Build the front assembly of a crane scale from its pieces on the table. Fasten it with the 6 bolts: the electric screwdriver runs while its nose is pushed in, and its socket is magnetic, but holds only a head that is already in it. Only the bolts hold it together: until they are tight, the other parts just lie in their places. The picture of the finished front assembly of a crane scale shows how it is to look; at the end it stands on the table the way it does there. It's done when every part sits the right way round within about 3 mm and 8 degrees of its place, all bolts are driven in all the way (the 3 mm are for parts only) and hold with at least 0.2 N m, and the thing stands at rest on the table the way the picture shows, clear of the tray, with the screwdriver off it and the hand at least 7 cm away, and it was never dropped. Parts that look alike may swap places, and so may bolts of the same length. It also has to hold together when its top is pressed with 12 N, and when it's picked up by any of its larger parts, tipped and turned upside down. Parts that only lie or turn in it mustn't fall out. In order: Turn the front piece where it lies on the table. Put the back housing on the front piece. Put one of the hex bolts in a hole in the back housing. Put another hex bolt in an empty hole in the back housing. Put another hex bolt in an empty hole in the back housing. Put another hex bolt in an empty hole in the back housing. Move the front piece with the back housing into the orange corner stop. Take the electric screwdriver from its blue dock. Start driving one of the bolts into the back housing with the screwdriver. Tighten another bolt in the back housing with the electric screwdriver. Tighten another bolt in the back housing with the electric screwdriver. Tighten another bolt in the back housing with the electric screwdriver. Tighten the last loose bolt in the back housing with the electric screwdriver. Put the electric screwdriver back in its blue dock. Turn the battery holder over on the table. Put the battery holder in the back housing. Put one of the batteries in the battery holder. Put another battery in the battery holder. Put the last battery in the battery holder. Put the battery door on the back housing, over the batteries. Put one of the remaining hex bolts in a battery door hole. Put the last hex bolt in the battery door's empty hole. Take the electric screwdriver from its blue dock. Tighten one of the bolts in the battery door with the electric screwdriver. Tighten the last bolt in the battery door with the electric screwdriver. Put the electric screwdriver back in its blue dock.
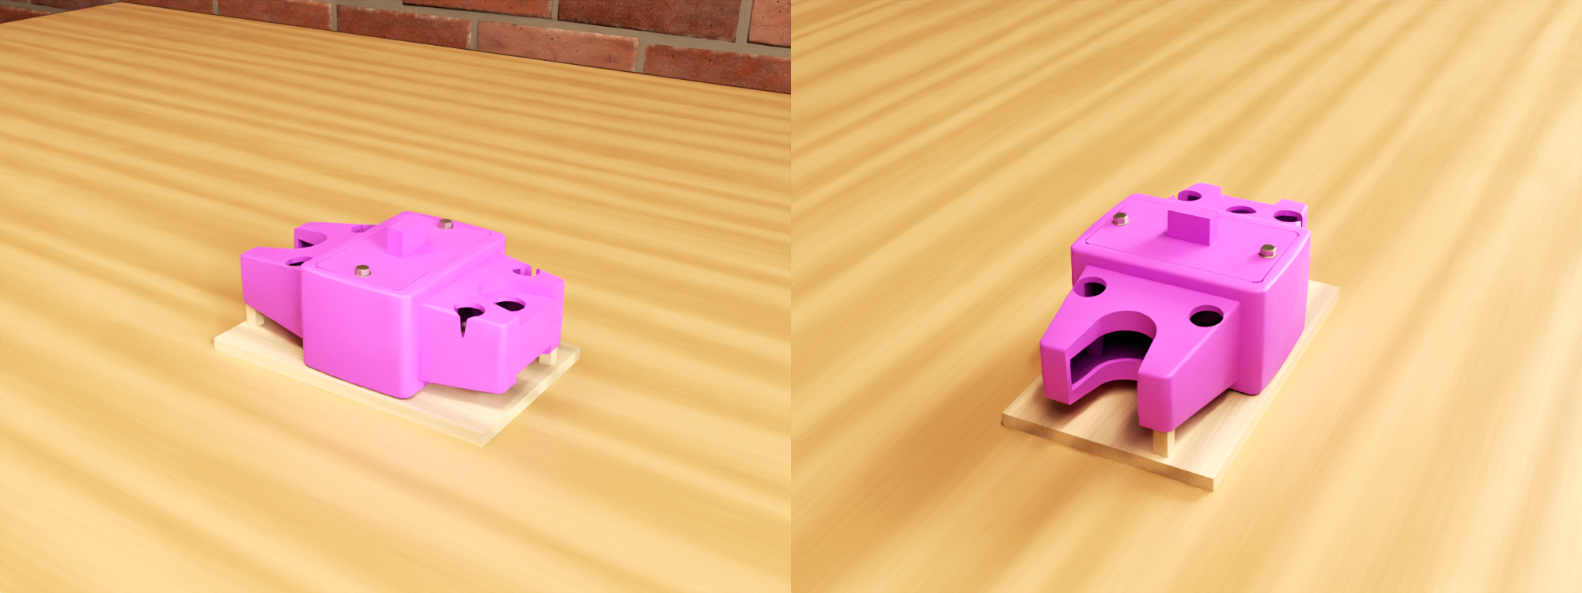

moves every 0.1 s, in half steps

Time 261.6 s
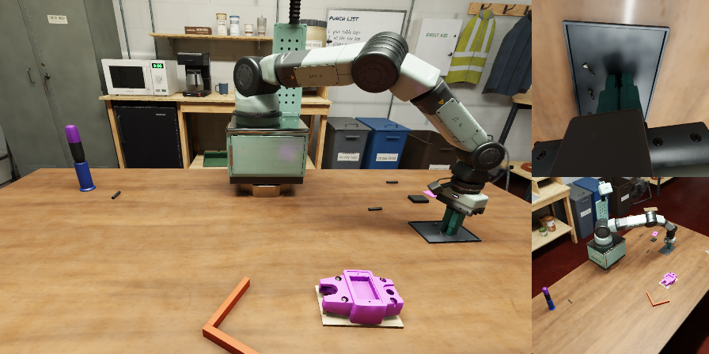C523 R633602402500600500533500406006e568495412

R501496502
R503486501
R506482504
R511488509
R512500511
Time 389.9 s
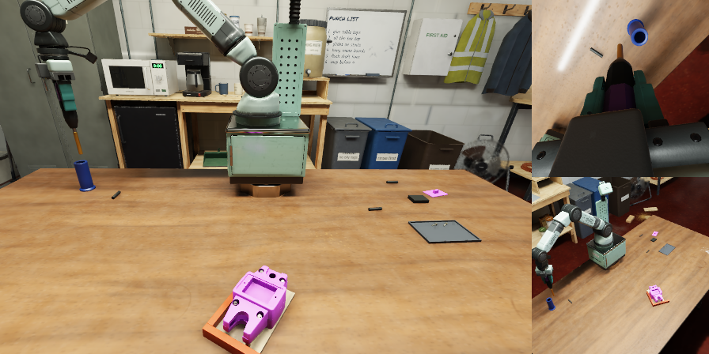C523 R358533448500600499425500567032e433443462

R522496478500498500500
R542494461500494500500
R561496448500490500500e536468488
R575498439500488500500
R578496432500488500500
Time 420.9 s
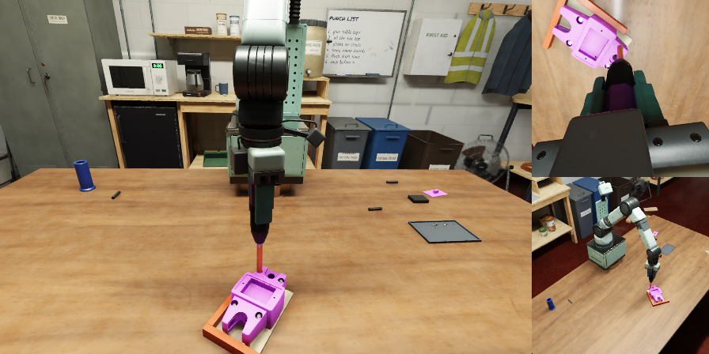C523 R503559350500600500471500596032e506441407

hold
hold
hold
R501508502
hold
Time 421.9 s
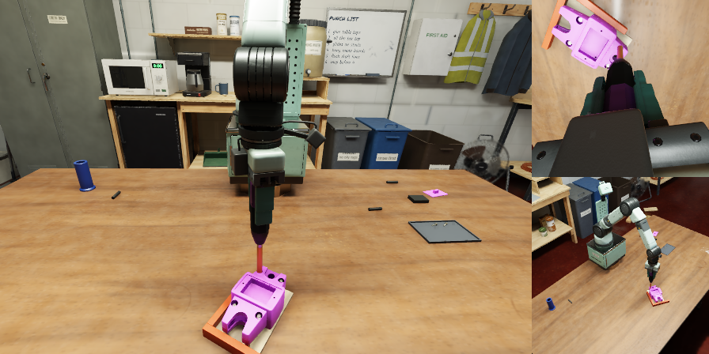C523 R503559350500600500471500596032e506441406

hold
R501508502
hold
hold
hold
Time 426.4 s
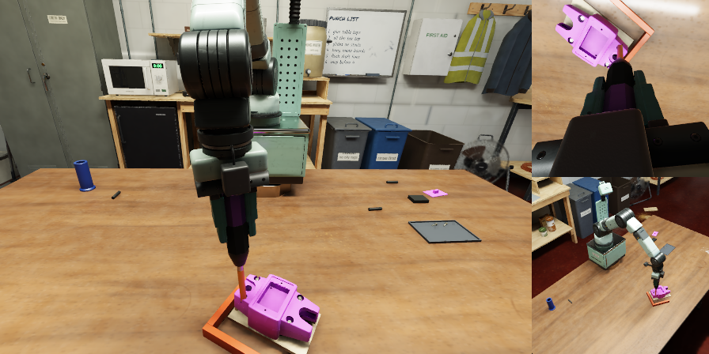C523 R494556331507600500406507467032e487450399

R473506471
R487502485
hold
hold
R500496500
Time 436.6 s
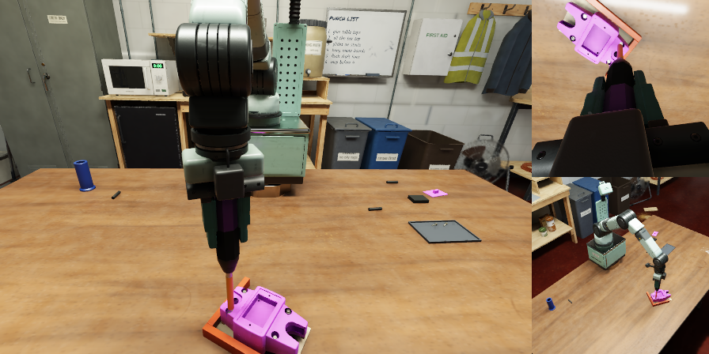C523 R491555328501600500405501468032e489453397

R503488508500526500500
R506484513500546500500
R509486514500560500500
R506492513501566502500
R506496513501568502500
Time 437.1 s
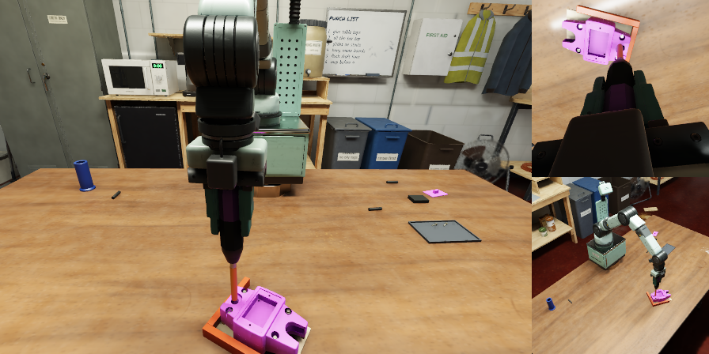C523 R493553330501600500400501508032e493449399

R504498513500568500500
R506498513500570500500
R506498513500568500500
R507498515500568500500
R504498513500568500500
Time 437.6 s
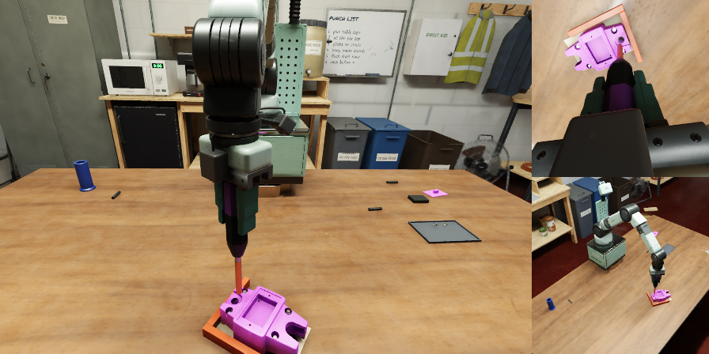C523 R494553334501600500429500570032e500447400

R507502515500568500500
R507504515500564500500
R507508515500554500500
R506510513500542500500
R505506509500520500500
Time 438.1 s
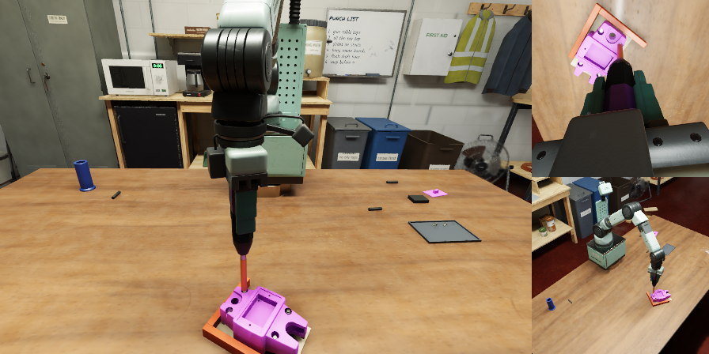C523 R496555338501600500470500596032e506446402

R501500502500506500500
hold
R500498500
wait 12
R502500499
R502502499
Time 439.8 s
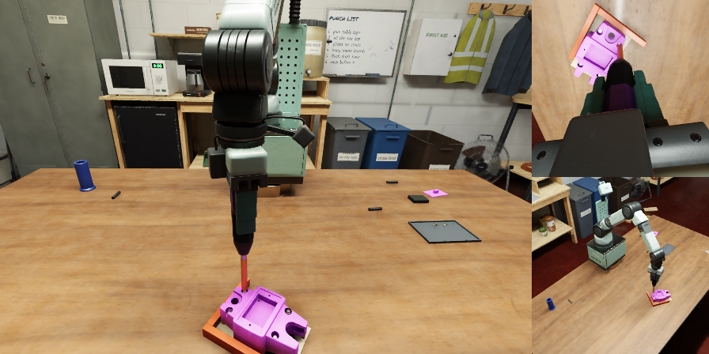C523 R496555338501600500471500596032e506446402

R502504499
R500502500
R500502500
R500498500
hold
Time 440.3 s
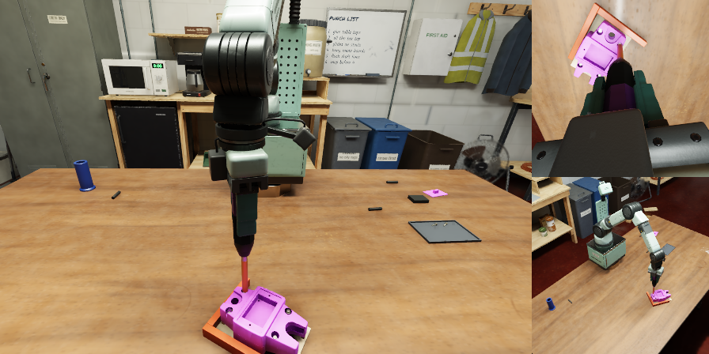C523 R497556338501600500471500596032e506447401

hold
hold
hold
hold
hold
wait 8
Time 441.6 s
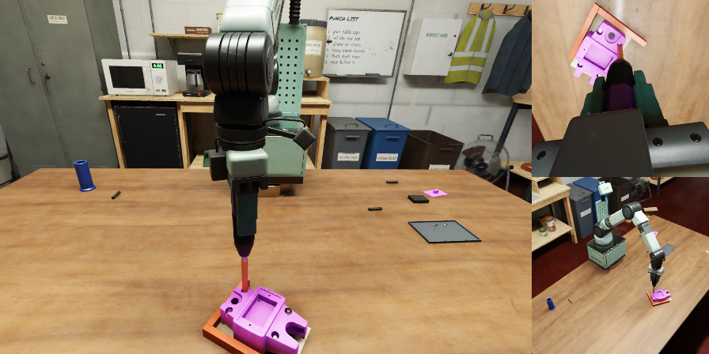C523 R497556338501600500471500596032e506447401

hold
R500502500
R500506500
R501508502
R501508502
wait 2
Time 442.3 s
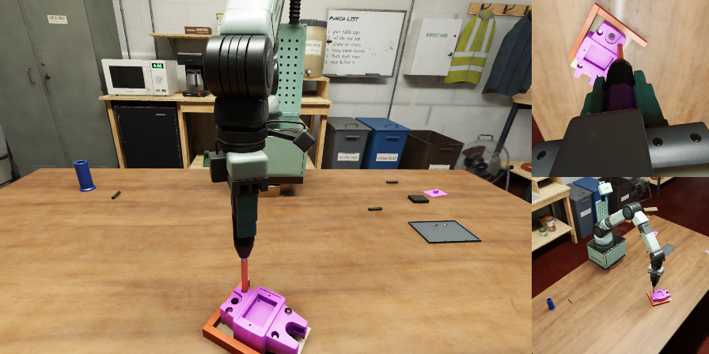C523 R497557338501600500471500596032e506447401

R500506500
hold
hold
R501506502
hold
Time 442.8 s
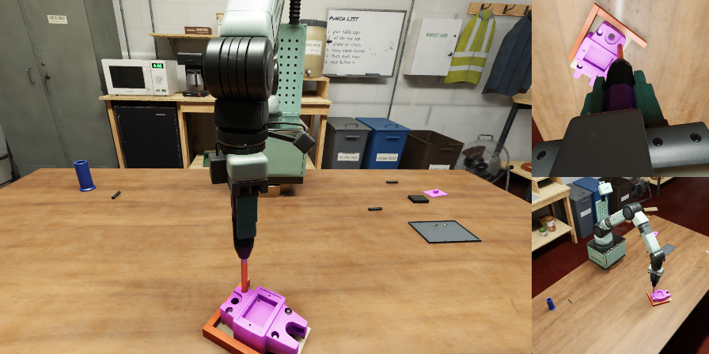C523 R497557338501600500471500596032e506447401

hold
R501504502
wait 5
R500506500
hold
hold
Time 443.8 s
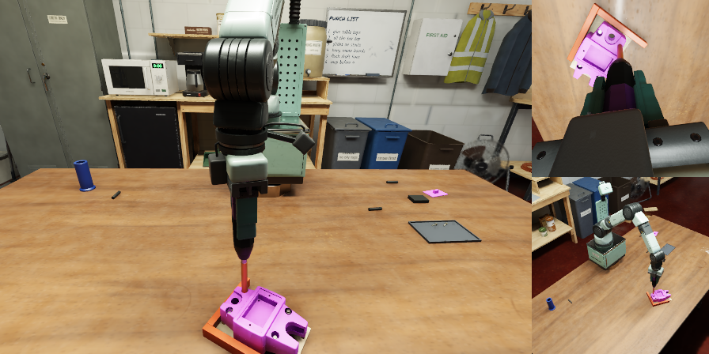C523 R496557338501600500471500596032e506448401

R501506502
hold
hold
R501506502
hold
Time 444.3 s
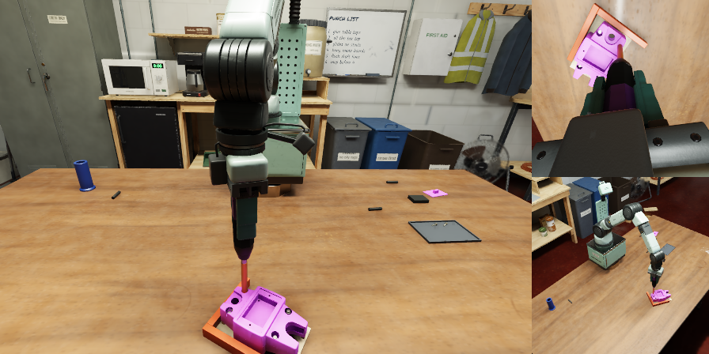C523 R496558338501600500471500596032e506447401

hold
R500508500
hold
R501506502
hold
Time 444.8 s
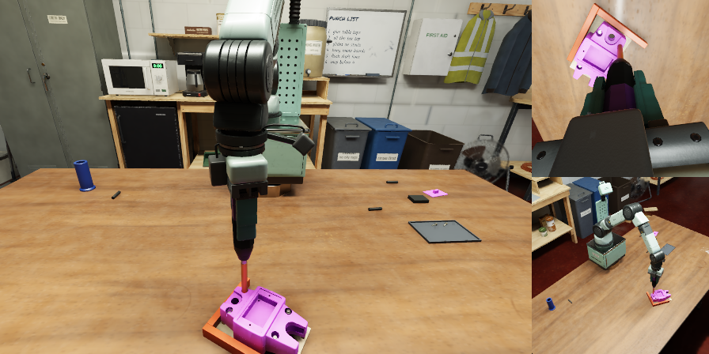C523 R496558338501600500471500596032e506448400

hold
hold
R501508502
hold
hold
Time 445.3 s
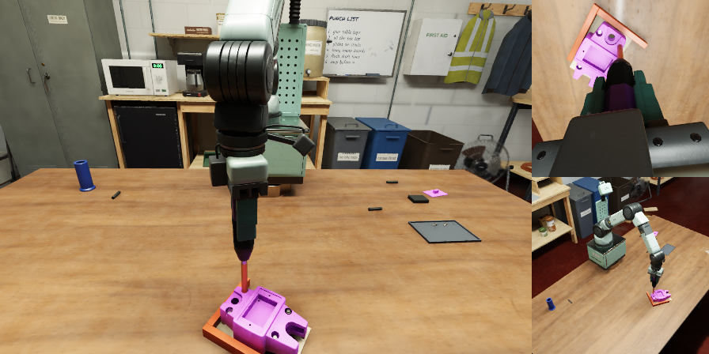C523 R496558338501600500471500596032e506448400

hold
hold
hold
hold
hold
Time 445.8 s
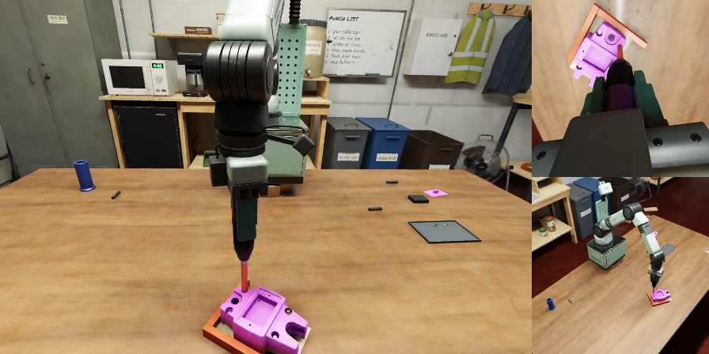C523 R497558338501600500471500596032e506448400

hold
Re509506497
hold
R502508499
hold
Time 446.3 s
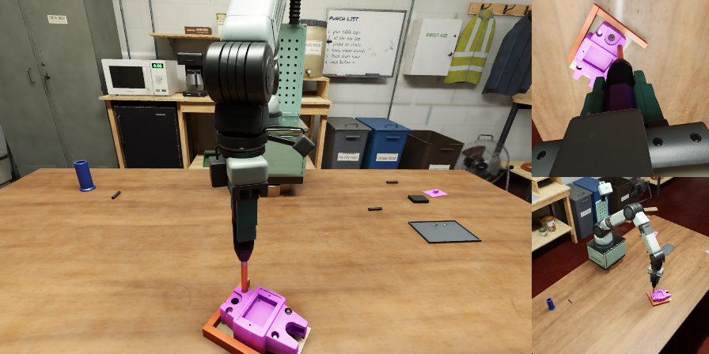C523 R497559338500600500471500596032e508448400

hold
R501506502
R501508502
hold
hold
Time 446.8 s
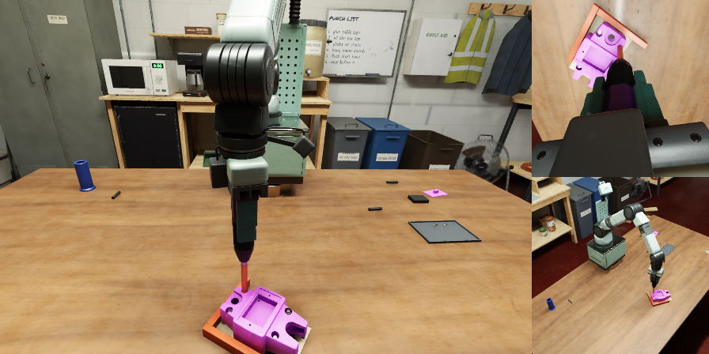C523 R497559338500600500471500596032e508448400

hold
R501508502
hold
hold
hold
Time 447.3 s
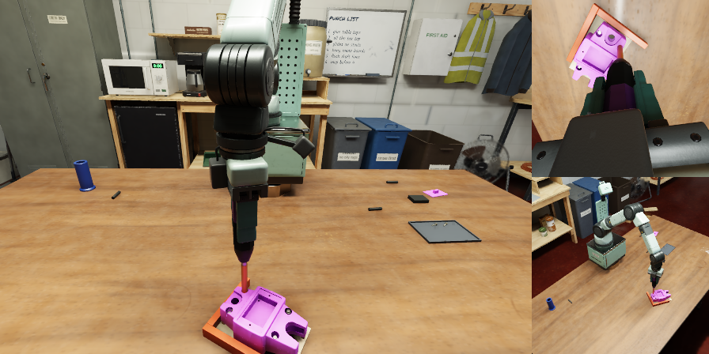C523 R497559338501600500471500596032e508448400

R501508502
hold
hold
R501508502
hold
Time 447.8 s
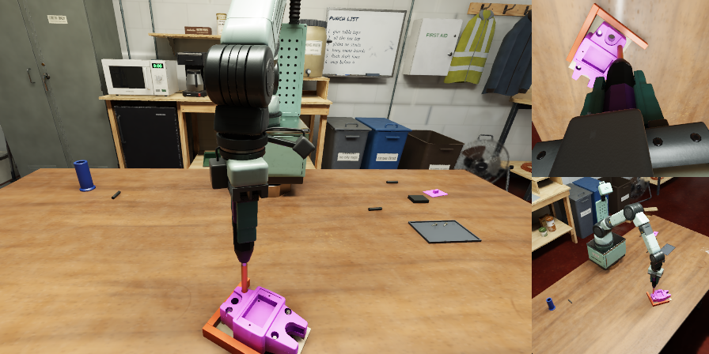C523 R497559338500600500470500595032e508448400

hold
R500508500
hold
hold
R501508502
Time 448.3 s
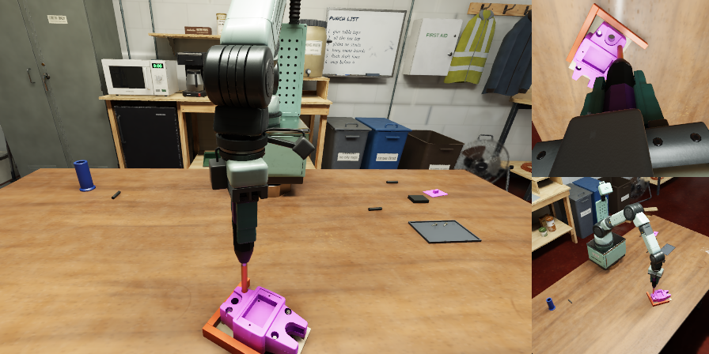C523 R497559338501600500471500596032e508449400

hold
hold
hold
hold
hold
hold
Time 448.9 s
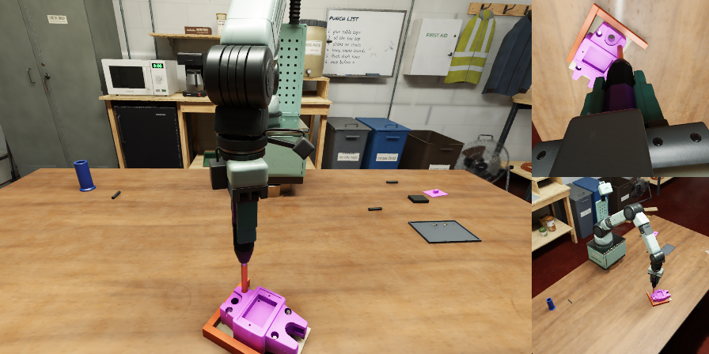C523 R497559338501600500471500596032e508449400

hold
hold
hold
hold
hold
hold
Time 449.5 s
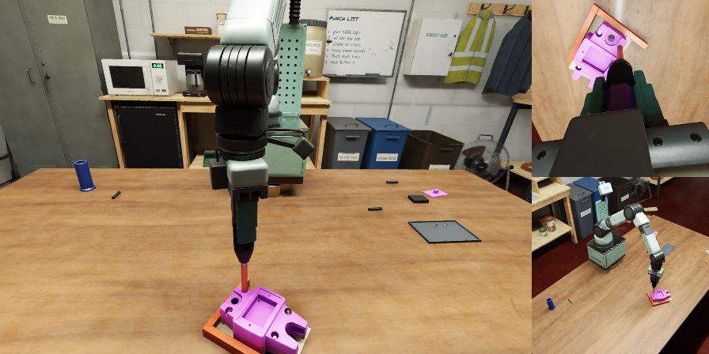C523 R497559338501600500471500596032e508449400

R499504504497500499500
R499500509495500497500
R497496511494500496500
R497494511494500494500
R502492512
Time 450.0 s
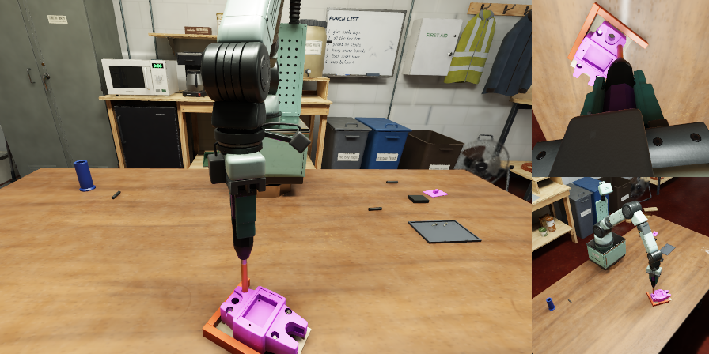C523 R496558340503600495471505595032e505445402

R511486509499500496500
R518482504500490500500
R520486504500472500500
R517492501498456501500
R507494496497450499500
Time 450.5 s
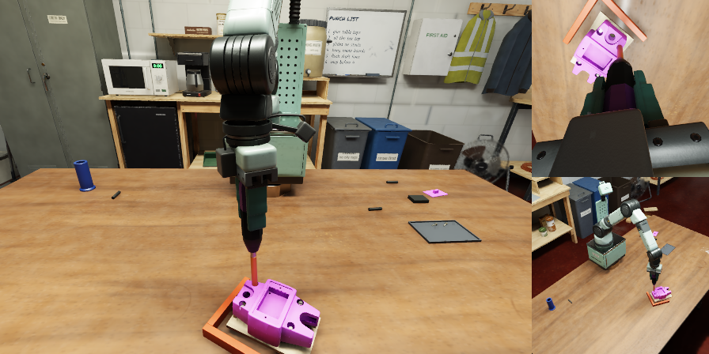C523 R500556341505600496459506591032e505443404

R504496492500446500500
R502496493500444500500
R502496493499440498500
R500496494499436498500
R497496492498436501500
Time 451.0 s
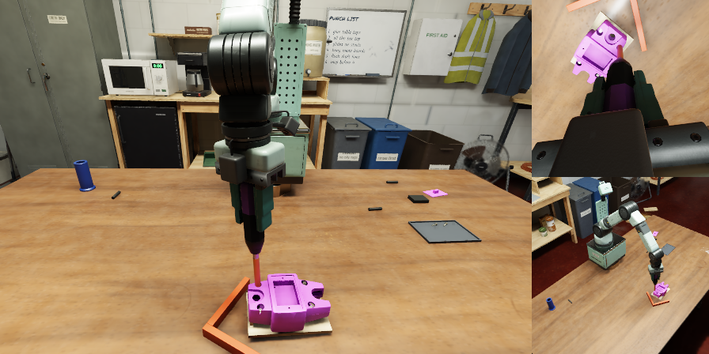C523 R500556339507600498418506558032e499445403

R497496492498436501500
R496496489499436498500
R495496485499438498500
R492496482499442498500
R493496479499446498500
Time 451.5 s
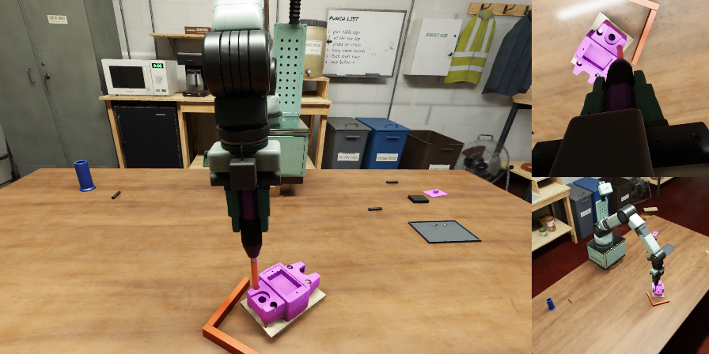C523 R500556337507600502400507503032e493448400

R490498476500452500500
R485500475500458500500
R481498475499472498500
R477498476499488498500
R474498479
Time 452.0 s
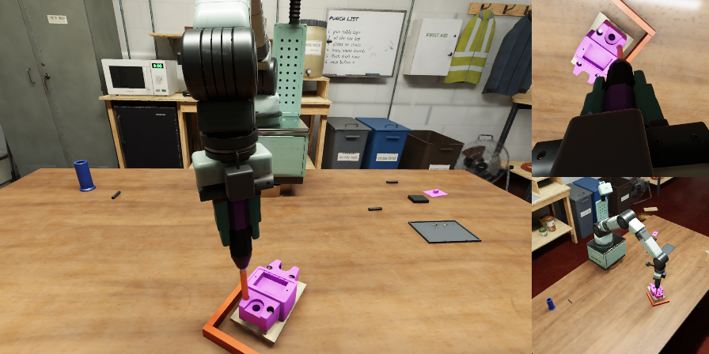C523 R496556330506600504406507467032e489453396

R475502481
R480502485
hold
hold
R500496500
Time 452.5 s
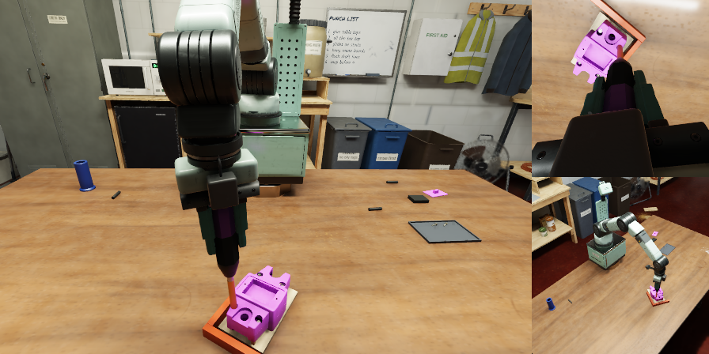C523 R491557327506600504406507467032e487456395

hold
hold
R500498500
R497500499
R497502497
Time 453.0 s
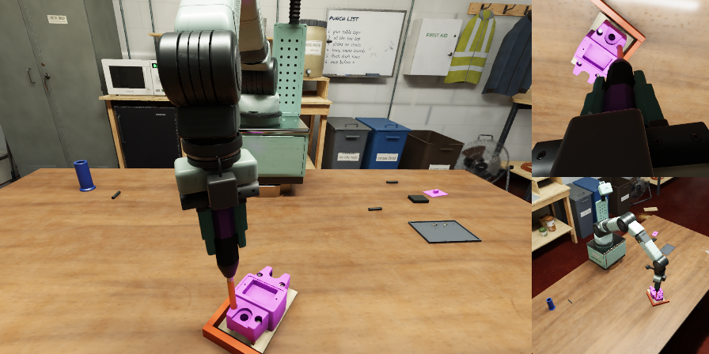C523 R491557327506600504406507467032e487456394

R497502499
R500504500
R498504501
R498504501
R500504500
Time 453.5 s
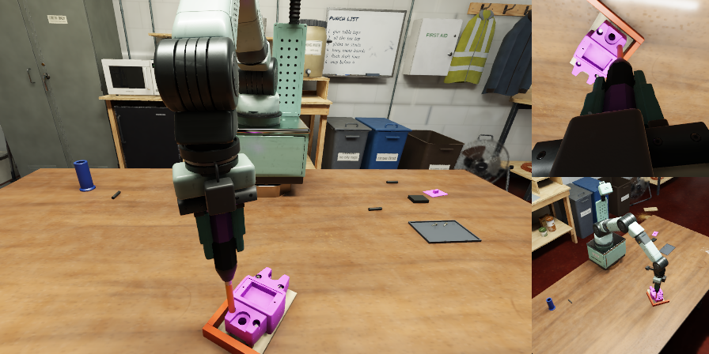C523 R490558326506600504406507467032e486457394

R501506502
R500498500
hold
hold
hold
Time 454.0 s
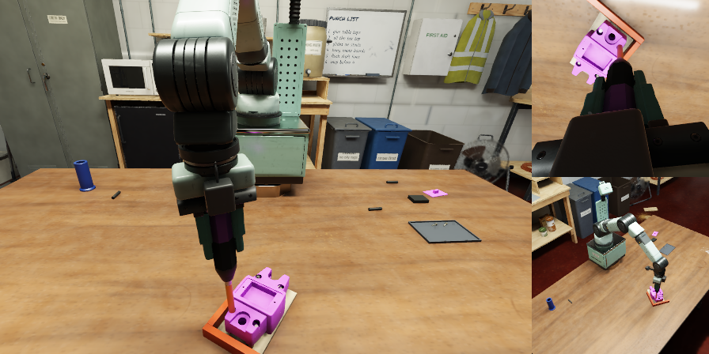C523 R490558326506600504406507467032e486457394

hold
hold
hold
hold
hold
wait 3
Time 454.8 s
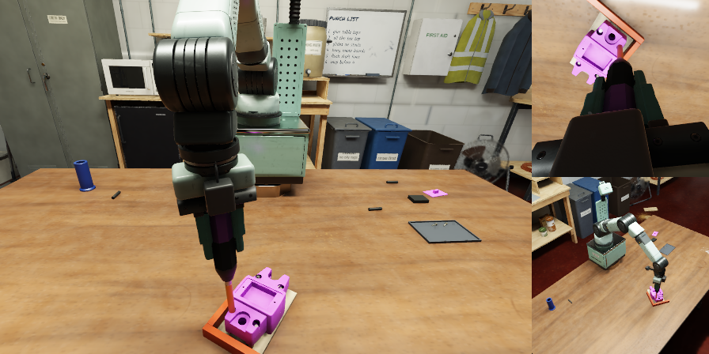C523 R490558326506600504406507467032e486457394

hold
hold
hold
hold
R501498502
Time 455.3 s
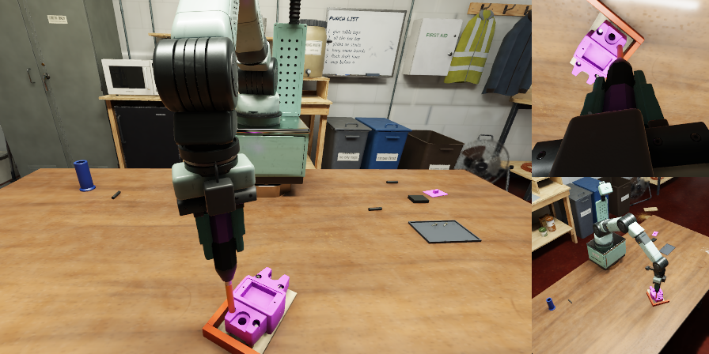C523 R490558326506600504406507467032e486457394

R498498507496500501500
R494498508494500502500
R489498504
R486496496500500500500
R485496494499500498500
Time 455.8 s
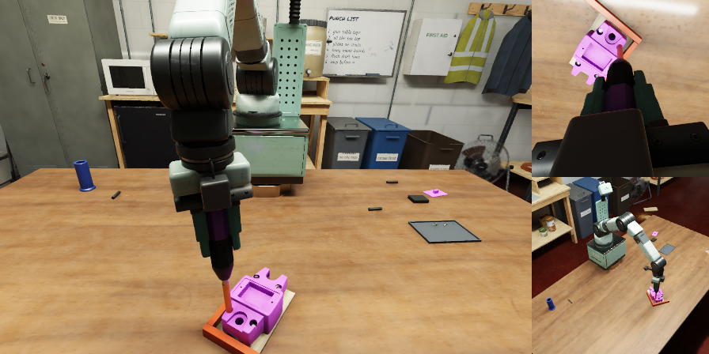C523 R489558327507600501406507467032e485455395

R484496495499500498500
R485496494
R485494494501500502500
R487492494
R490490495497500505500
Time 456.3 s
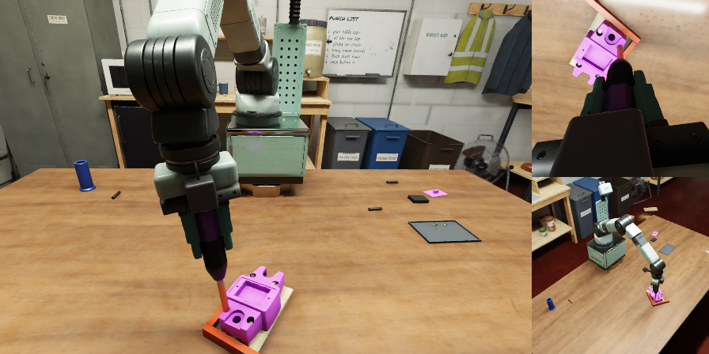C523 R486558326511599503406511467032e482457394

R494488496
R495488497
R502492499496500508500
R507496502495500510500
R511496501
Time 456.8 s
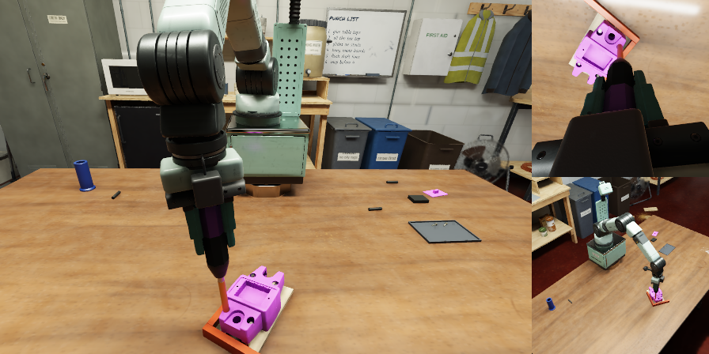C523 R487557327507600501406507467032e484455395

R511498501498500507500
R511498503
R512498504498500507500
R512498504
R512496504501500504500
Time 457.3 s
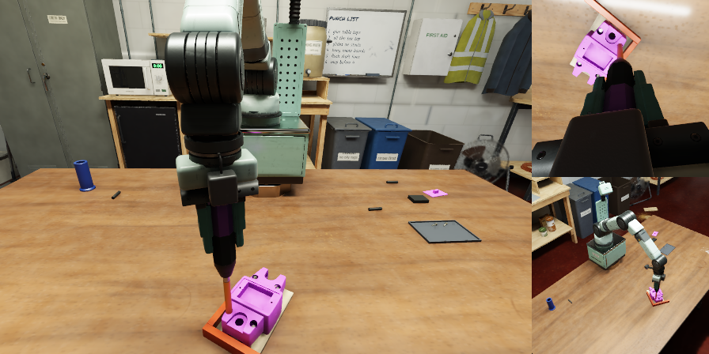C523 R490557327503600500406502467032e488454396

R509488503501500504500
R507484502501500504500
R504488501
hold
hold
